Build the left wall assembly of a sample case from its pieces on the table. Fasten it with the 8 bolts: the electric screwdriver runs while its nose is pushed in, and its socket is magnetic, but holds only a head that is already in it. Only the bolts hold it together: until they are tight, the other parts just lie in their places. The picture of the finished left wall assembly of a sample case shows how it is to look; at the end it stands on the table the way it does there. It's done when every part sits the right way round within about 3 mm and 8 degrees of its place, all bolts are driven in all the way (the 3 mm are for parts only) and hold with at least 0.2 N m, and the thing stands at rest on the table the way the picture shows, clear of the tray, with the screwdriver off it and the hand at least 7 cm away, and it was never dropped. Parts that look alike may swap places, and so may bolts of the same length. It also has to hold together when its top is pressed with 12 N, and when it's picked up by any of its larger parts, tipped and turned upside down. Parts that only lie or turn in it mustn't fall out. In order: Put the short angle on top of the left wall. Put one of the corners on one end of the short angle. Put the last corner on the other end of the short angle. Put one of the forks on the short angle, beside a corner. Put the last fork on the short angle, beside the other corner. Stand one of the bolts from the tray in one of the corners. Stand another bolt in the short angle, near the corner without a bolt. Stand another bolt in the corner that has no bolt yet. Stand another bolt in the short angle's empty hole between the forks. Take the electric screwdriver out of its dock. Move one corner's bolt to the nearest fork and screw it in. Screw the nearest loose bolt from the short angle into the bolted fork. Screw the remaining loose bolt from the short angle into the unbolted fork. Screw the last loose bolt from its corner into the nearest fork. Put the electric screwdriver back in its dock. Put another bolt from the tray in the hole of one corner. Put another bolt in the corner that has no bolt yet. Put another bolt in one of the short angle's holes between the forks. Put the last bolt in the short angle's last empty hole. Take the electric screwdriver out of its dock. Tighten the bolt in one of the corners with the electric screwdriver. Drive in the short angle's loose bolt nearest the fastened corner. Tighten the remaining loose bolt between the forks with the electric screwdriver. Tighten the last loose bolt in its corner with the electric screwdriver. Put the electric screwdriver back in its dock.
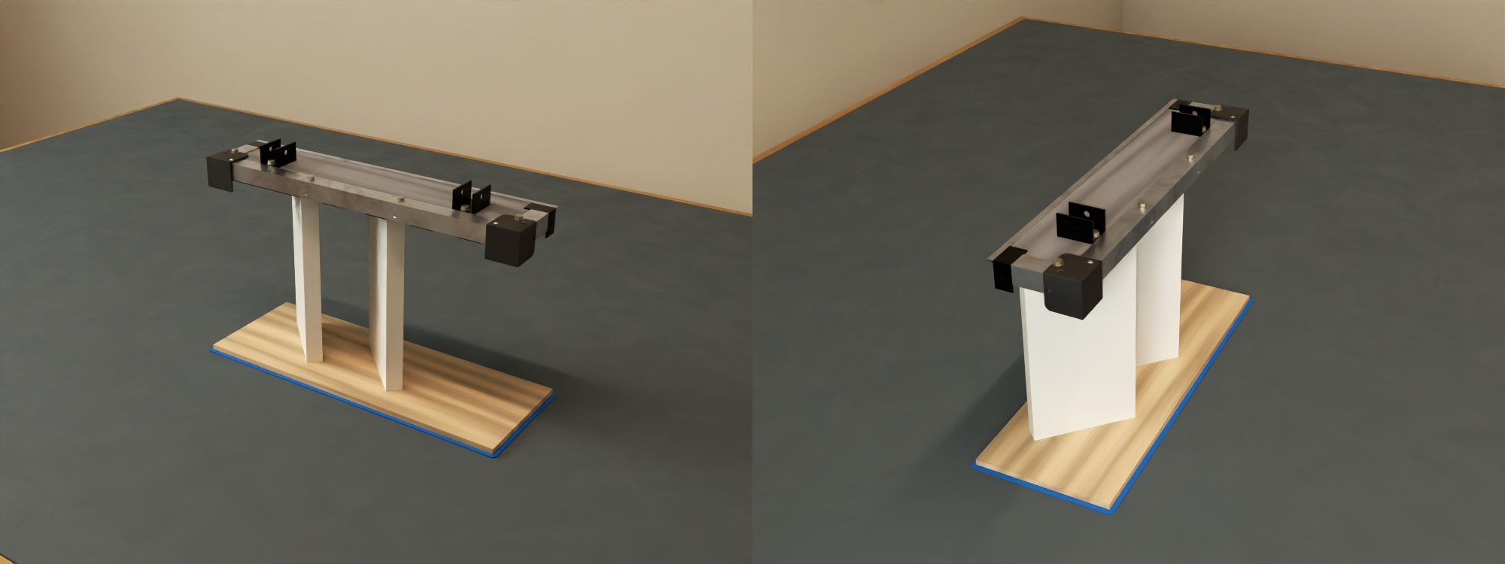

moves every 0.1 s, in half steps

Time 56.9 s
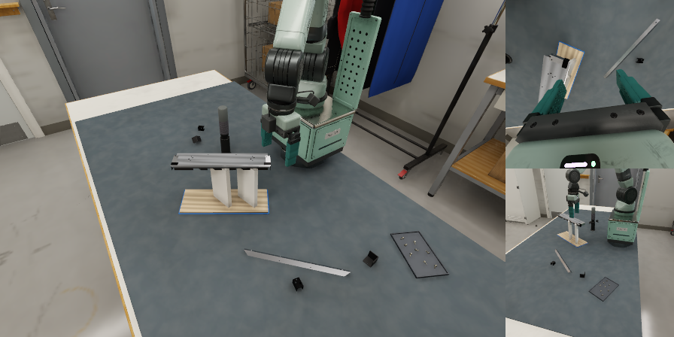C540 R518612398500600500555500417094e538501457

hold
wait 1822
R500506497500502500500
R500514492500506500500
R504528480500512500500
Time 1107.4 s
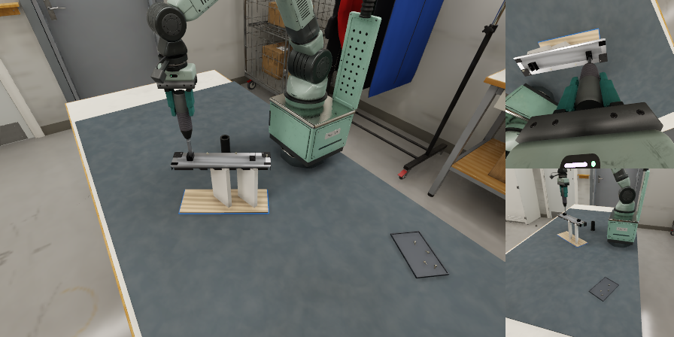C540 R452595422501600500400501500037e515505463

hold
hold
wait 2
R500506500
R500498500
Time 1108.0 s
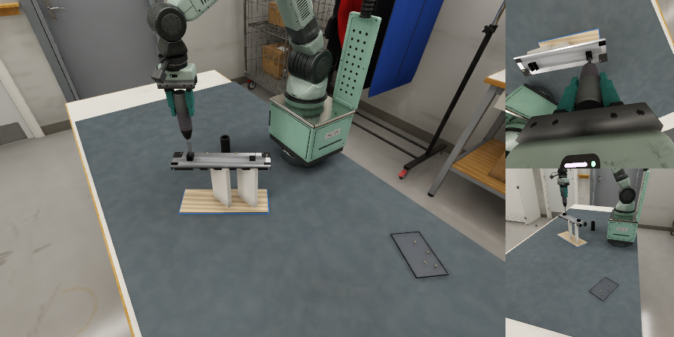C540 R452595422501600500400501500037e515505463

R500488500
R500470500
R504454502
R525454507
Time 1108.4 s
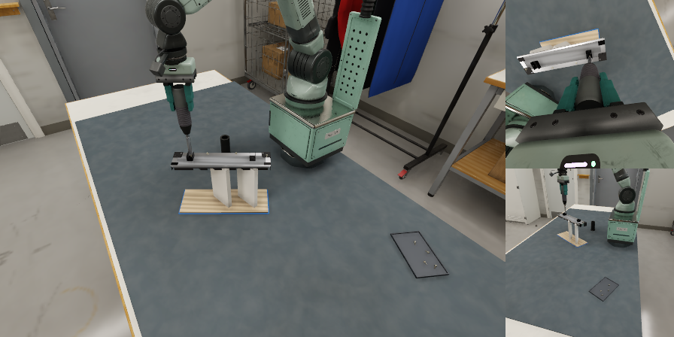C540 R452590422500600500400500500037e517504465

R550472511
R557486513501498501500
R548494511
R532500506
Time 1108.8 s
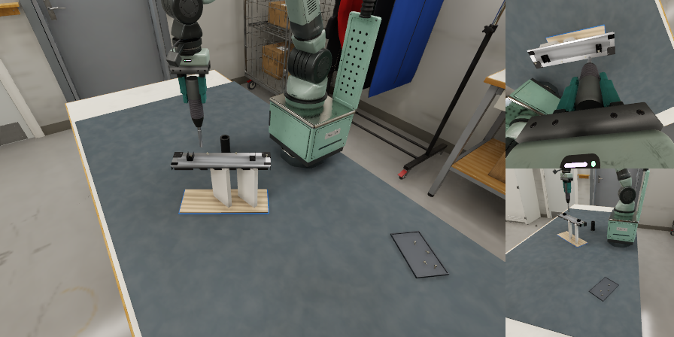C540 R461586425499600500400499499037e525500470

R522502504
R513502502
R506502500
R500502500
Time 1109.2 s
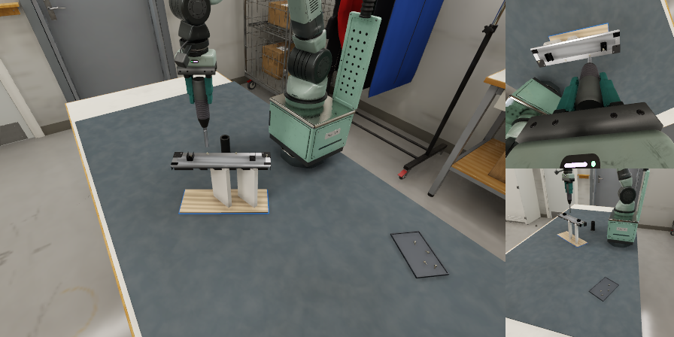C540 R465587425499600500400500499037e527499471

hold
hold
hold
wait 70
R497502497
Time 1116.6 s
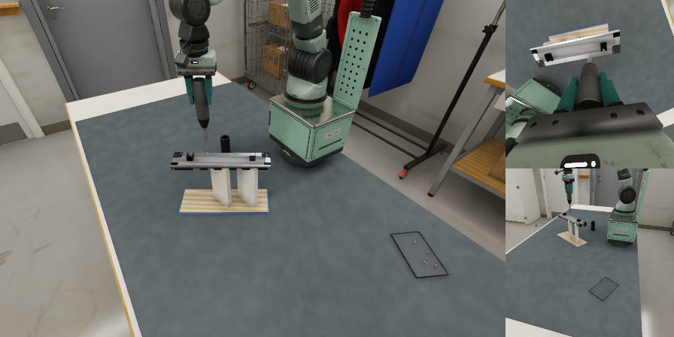C540 R465588425500600500400500499037e527499471

R493506493
R490508492
R490508495
R489514497
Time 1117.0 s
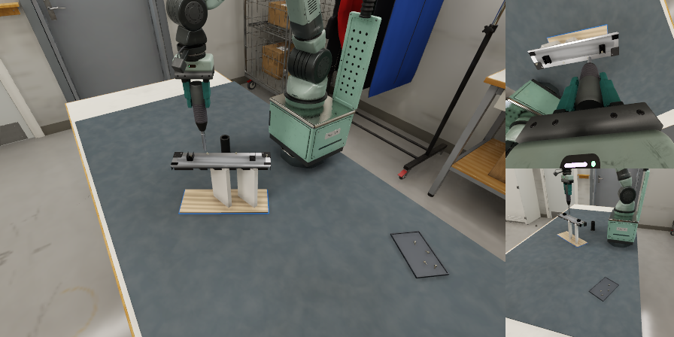C540 R463590424500600500400500499037e525500469

R492516497
R496516498
R499510499
R500506500
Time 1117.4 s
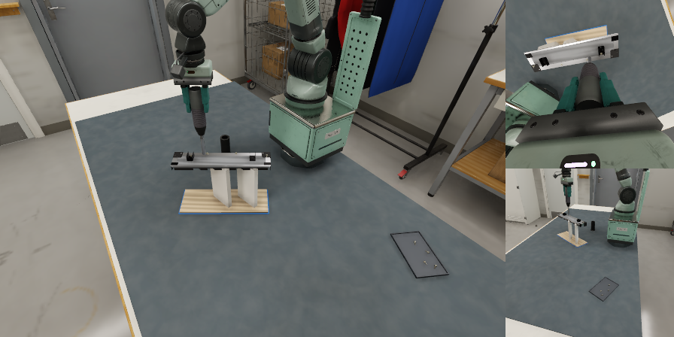C540 R462593424500600500400500499037e523501467

R500502500
R501500501
R504498502
R506498503
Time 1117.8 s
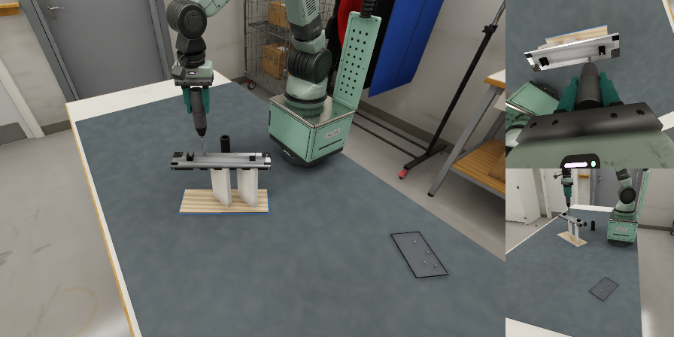C540 R463594424500600500400500499037e523501467

R504496502
R504496502
R504498502
hold
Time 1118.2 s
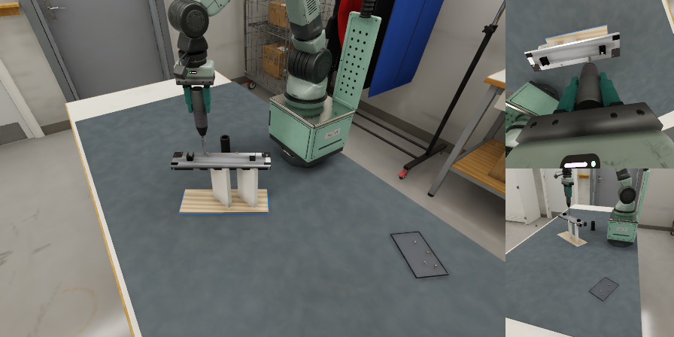C540 R464594424499600500400499499037e524500468

R503498500
hold
hold
R500498500
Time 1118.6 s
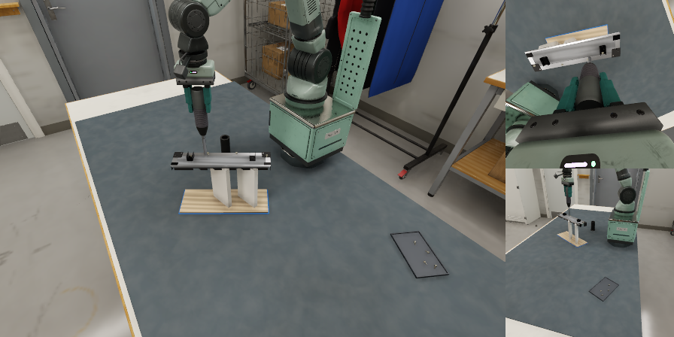C540 R464593424499600500400499499037e524500468

R499496499
R499492499
R499490499
R504492502
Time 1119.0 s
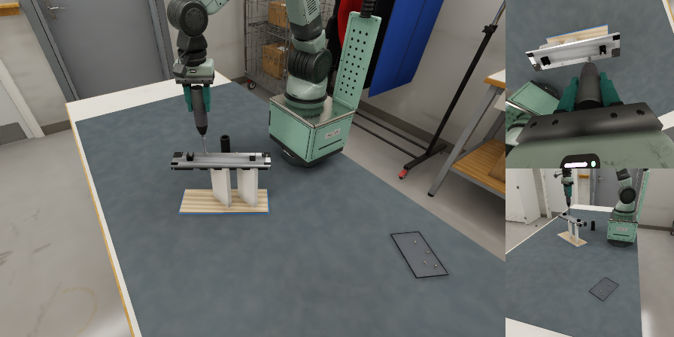C540 R464592424500600500400500499037e524500468

R508494503
R508496503
R507498502
R507500502
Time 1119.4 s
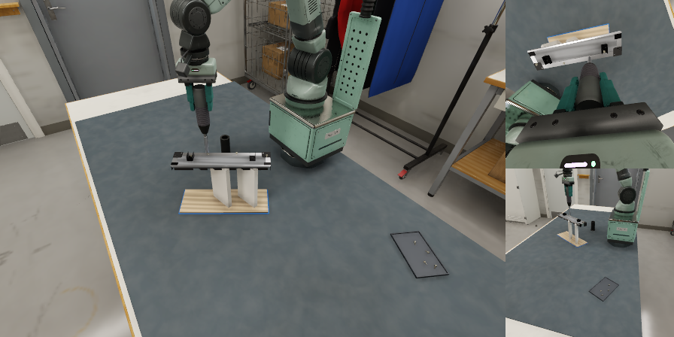C540 R465592424500600500400500499037e525500469

R504500502
hold
hold
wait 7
R500500500
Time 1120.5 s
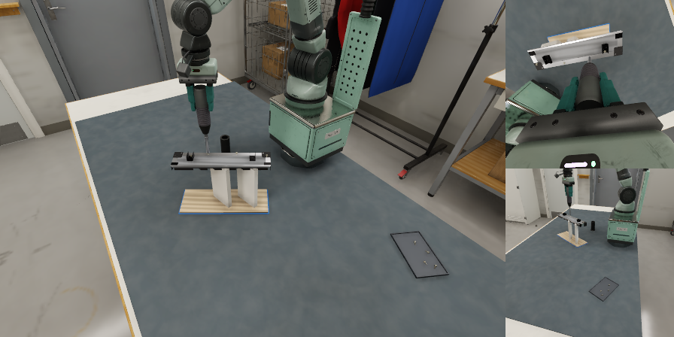C540 R466593425500600500400500499037e525500469

hold
R500500500
R500500500
R499500499
